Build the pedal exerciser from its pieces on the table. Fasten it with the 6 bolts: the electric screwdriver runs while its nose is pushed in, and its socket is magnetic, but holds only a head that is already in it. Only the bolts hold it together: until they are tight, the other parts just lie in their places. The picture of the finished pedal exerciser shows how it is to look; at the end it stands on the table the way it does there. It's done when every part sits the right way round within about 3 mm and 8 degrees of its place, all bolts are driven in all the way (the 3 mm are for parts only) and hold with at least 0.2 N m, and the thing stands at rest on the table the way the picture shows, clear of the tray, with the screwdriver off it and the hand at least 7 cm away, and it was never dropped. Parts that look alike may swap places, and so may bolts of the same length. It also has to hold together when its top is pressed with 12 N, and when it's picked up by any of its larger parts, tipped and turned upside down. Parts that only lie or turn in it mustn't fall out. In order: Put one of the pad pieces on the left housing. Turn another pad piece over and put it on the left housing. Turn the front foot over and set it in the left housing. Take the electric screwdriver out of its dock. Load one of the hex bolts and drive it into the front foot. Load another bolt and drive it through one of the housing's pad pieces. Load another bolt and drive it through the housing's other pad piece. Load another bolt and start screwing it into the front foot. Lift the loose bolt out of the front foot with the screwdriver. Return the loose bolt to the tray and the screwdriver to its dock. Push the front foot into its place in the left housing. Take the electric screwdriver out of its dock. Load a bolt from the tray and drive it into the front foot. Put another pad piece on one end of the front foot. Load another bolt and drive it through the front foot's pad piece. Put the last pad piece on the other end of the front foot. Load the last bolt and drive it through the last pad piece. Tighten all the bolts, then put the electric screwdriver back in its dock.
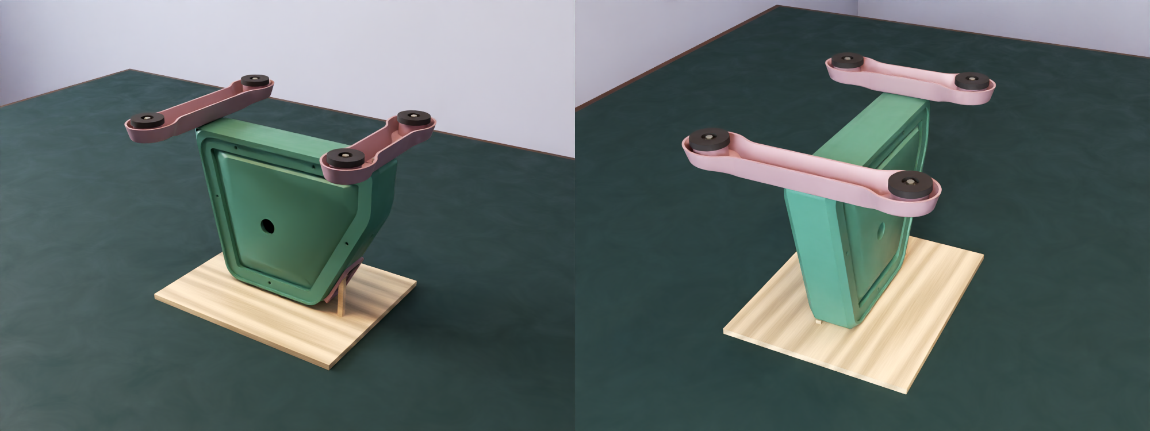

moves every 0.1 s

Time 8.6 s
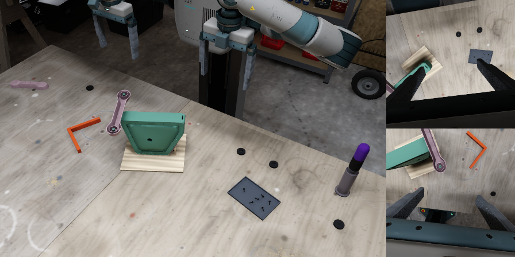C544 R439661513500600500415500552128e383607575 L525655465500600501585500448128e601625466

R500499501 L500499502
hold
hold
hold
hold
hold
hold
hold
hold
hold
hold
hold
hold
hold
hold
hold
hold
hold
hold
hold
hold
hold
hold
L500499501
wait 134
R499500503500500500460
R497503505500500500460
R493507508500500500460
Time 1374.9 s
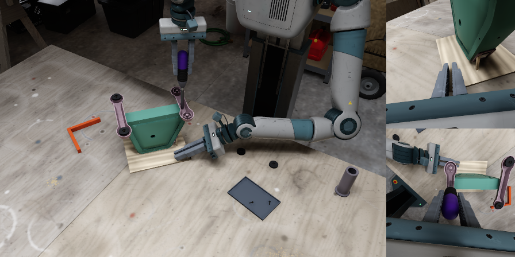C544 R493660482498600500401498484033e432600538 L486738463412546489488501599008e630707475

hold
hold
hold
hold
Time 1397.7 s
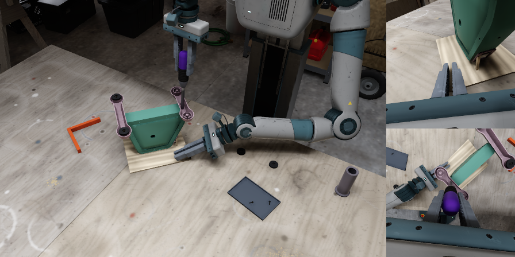C544 R495660483496600496418499557033e432595539 L486738462412546489488501599008e630707475

R493501502
hold
hold
R496501500
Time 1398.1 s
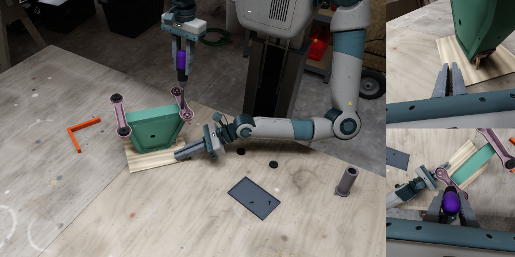C544 R494660483497600494418501557033e431596541 L486738462412546489488501599008e630707475

hold
hold
hold
hold
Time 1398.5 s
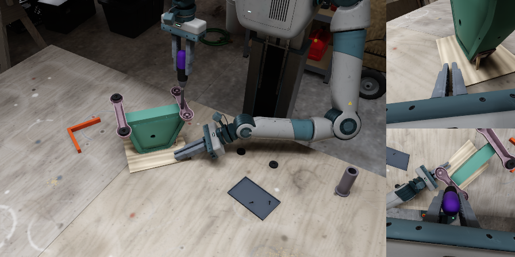C544 R494660483497600494418501557033e431596542 L486738462412546489488501599008e630707475

hold
hold
hold
hold
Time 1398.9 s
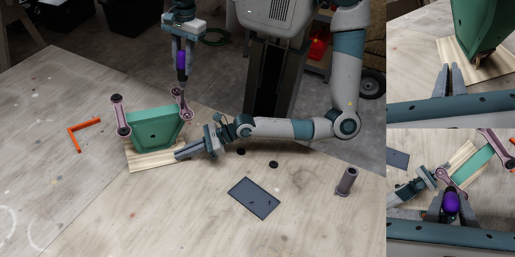C544 R494660483497600494418501557033e431596542 L486738462412546489488501599008e630707475

R496501500501501499500
R494501501500501497500
R493501502499500496500
R491500502
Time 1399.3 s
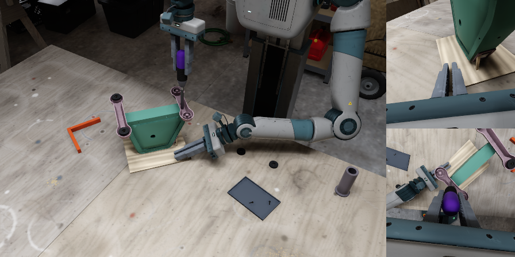C544 R493660483499600493418503557033e430597543 L486738462412546489488501599008e630707475

R491500502
hold
hold
hold
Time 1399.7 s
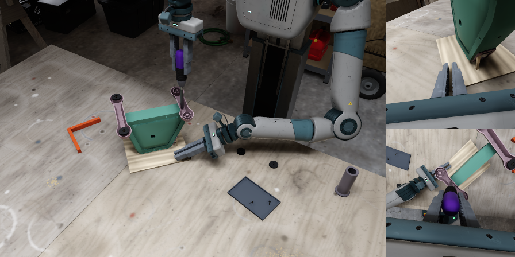C544 R493660483500600493417504556033e429597544 L486738462412545489488501599008e630707475

hold
hold
hold
R493500501501501498500
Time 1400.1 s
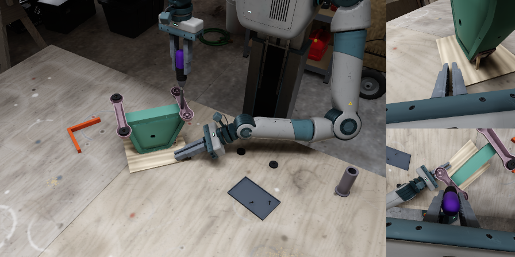C544 R493660484500600493418504556033e429597544 L486738462412546489488501599008e630707475

hold
hold
hold
hold
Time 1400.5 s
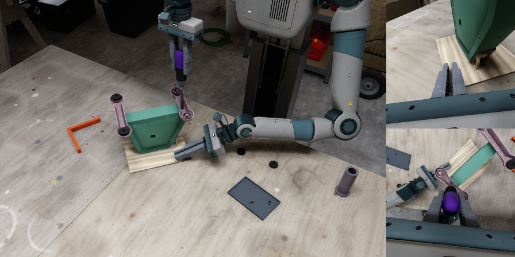C544 R493660483500600493418504557033e429597545 L486738462412546489488501599008e630707475

hold
R492501502500500497500
R491501502500500496500
R489501503
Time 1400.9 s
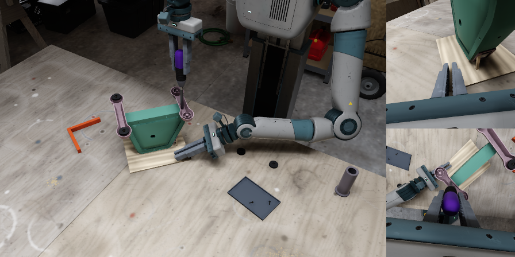C544 R492660484501600493418505556033e428598545 L487738462412545489488501599008e630707475

R489501503
hold
R490501502
hold
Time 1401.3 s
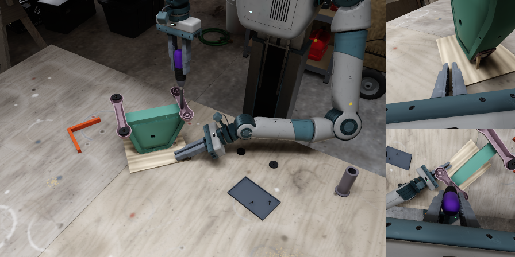C544 R492660484502600493418506556033e428598547 L487738462412545489488501599008e630707475

hold
hold
hold
hold
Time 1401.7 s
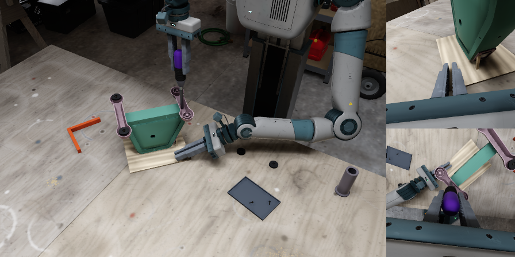C544 R492660484502600493418506556033e428598547 L487738462412546489488501599008e630707475

hold
hold
hold
hold
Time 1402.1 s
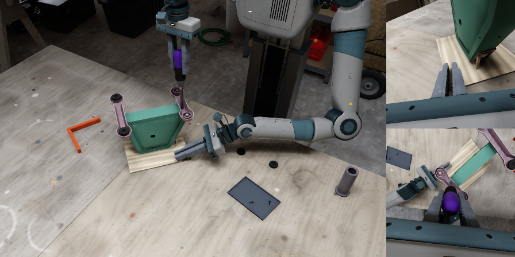C544 R492660484502600492418506556033e428598547 L487738462412546489488501599008e630707475

hold
R489501502500501497500
hold
R488501503
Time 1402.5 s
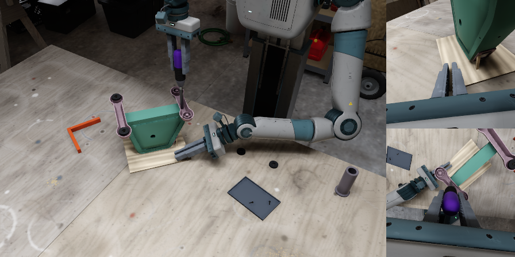C544 R492660484503600492418507556033e427599547 L487738462412546489488501599008e630707475

R488502503
hold
hold
hold
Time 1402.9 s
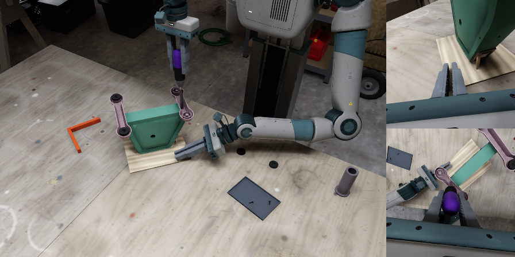C544 R491660484504600492418507556033e427599548 L487738462412546489488501599008e630707475

R489502502
hold
hold
hold
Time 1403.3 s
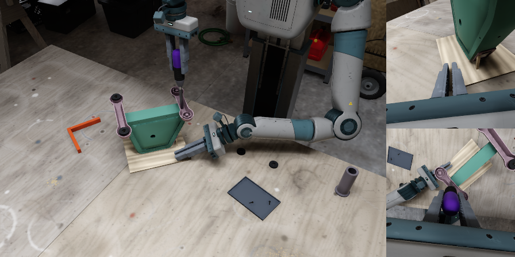C544 R491660484504600492418508556033e426599549 L487738462412546489488501599008e630707475

hold
hold
hold
hold
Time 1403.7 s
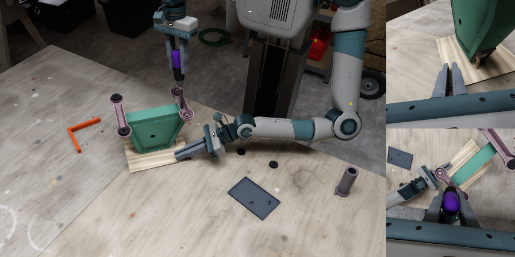C544 R491660484505600492418508556033e426599549 L487738462412546489488501599008e630707475

R491502502501500499500
R490502502500500498500
R490502502500500497500
R489502502
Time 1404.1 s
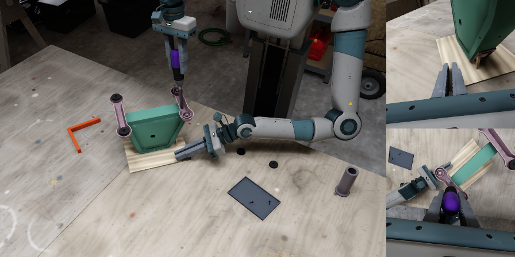C544 R490660484506599491418510556033e426600550 L487738462412546489488501599008e630707475

R491503502
hold
R492503501502501499500
hold
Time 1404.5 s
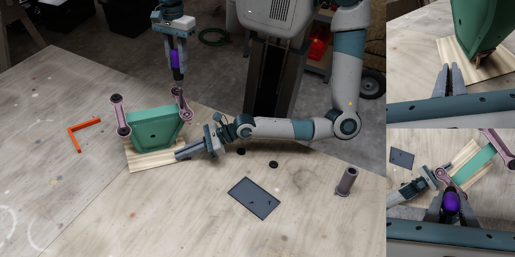C544 R490660485507599491418511556033e425600551 L487738463412546489488501599008e630707475

hold
hold
hold
hold
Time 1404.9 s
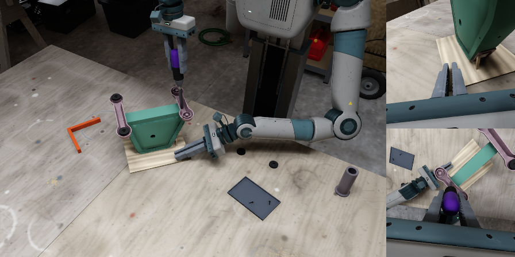C544 R490660485507599490418511556033e425600551 L487738463412546489488501599008e630707475

hold
hold
hold
hold
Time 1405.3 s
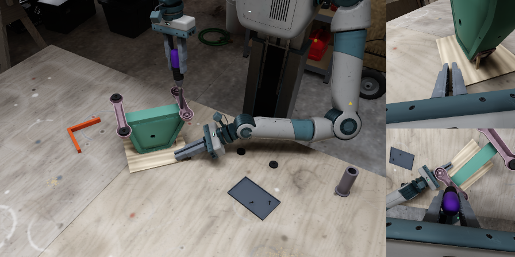C544 R490660485507599490418511556033e425600551 L487738463412546489488501599008e630707475

hold
R491503502500500497500
R490503503500500496500
R489504503
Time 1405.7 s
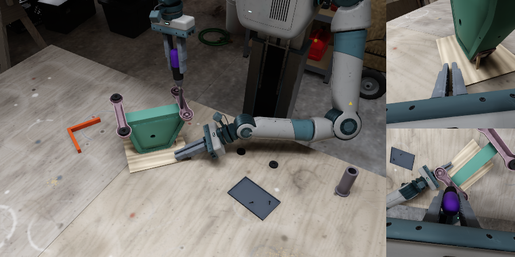C544 R490660485507599490418512556033e425601552 L487738462412545489488501599008e630707475

R489504503
R489504503501501496500
hold
hold
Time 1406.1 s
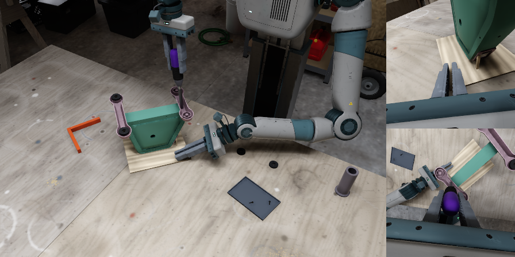C544 R490660485508599490418512556033e425601553 L487738462412545489488501599008e630707475

hold
hold
hold
hold
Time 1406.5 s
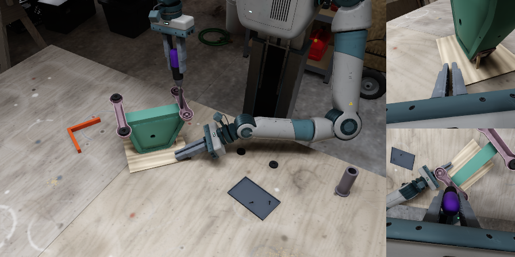C544 R489660485508599490418512556033e424601553 L487738462412546489488501599008e630707475

hold
hold
hold
hold
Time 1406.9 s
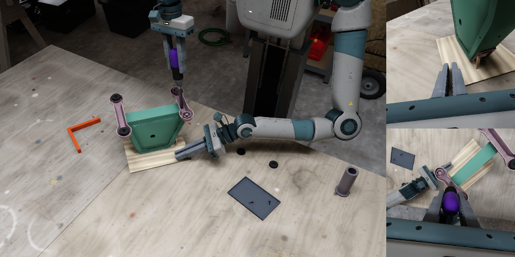C544 R489660485508599490418512556033e424601553 L487738463412546489488501599008e630707475

hold
R489504503500500496500
R488504503
R487504504
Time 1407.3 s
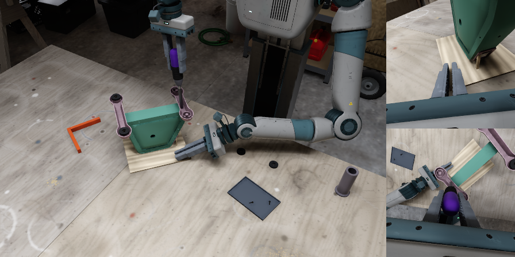C544 R489660485508599490418513556033e424601553 L487738463412546489488501599008e630707475

R486504504
hold
hold
hold
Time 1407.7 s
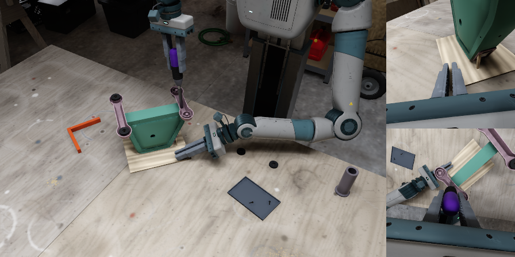C544 R489660486508599490418513556033e424602554 L487738463412546489488501599008e630707475

hold
hold
hold
hold
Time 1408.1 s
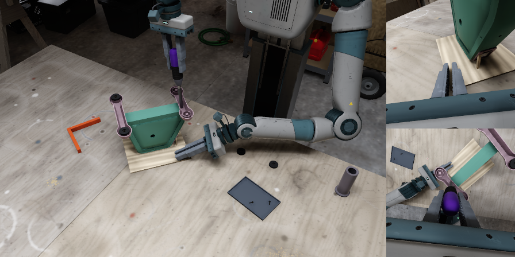C544 R489660486508599490418513556033e424602554 L487738463412546489488501599008e630707475

hold
hold
hold
hold
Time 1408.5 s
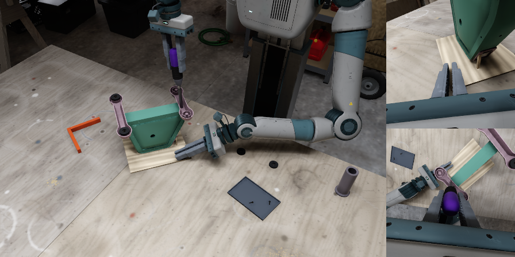C544 R489660486509599490418513556033e424602554 L487738463412546489488501599008e630707475

R489504501500501497500
R491503499502501499500e501497499
R494503497503501500500
R497502495504501501500
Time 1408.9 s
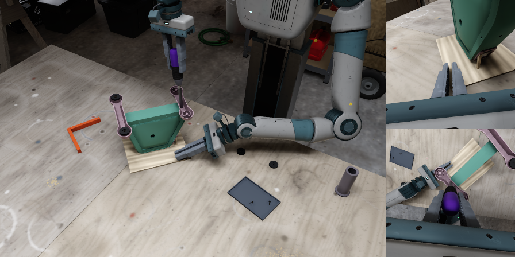C544 R489660486508599491418512556033e425601553 L487738463412546489488501599008e630707475

R499502494504501502500
R501502493505501503500
R503502493505500504500
R504501492505500504500
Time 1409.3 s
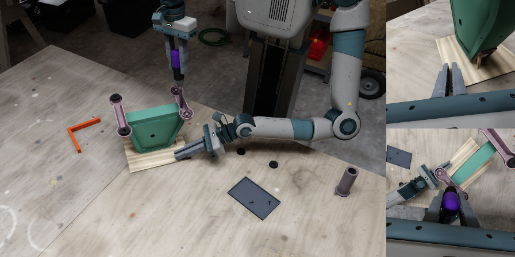C544 R490660484505600494418508557033e427599548 L486738463412546489488501599008e630707475

R505501492505500504500
R505501493505500503500
R504501493504500502500
hold
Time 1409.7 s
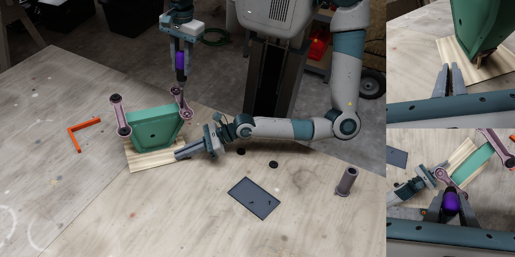C544 R493660482498600499418499557033e431596541 L486738463412546489488501599008e630707475

hold
R499500497
hold
hold
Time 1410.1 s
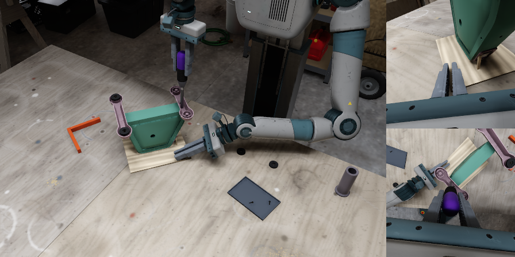C544 R493660482497600499418498557033e432596539 L486738463412546489488501599008e630707475

hold
hold
hold
hold
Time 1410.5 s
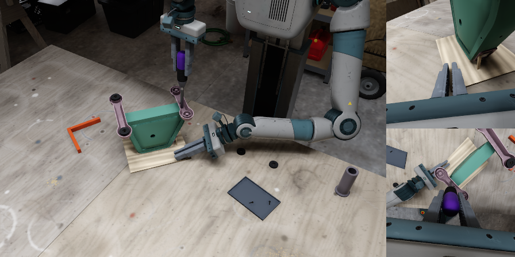C544 R493660482497600499418498557033e432596539 L486738463412546489488501599008e630707475

hold
hold
hold
hold
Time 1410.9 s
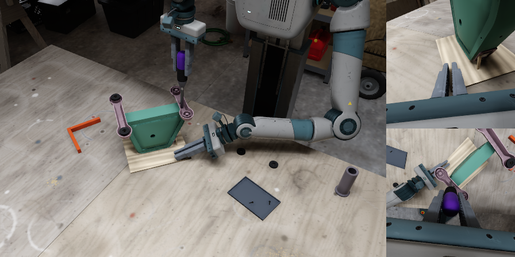C544 R493659482497600499418498557033e432596539 L486738463412546489488501599008e630707475

hold
hold
R500501496502501500500
R501501495504501503500
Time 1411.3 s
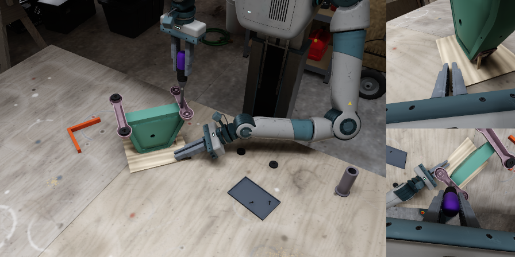C544 R494660482497600500418498557033e432596539 L486738463412546489488501599008e630707475

R503501493505501504500
R505501493
R504504494
R502507496
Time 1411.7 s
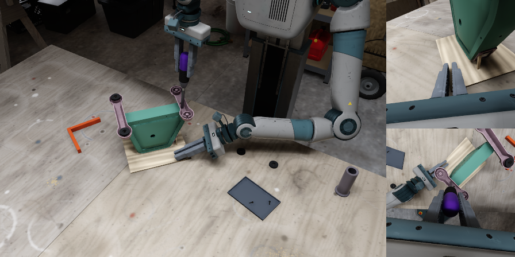C544 R495659481493600502418493557033e435594535 L486738463412546489488500599008e630707475

R500510498
R499511499
R499510498
hold
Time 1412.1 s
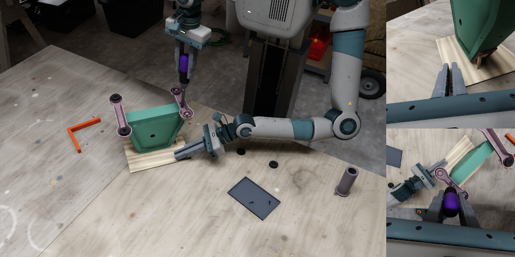C544 R495661481493600506418491557033e436595533 L486738463412546489488501599008e630707475

hold
hold
hold
R500508498498500501500
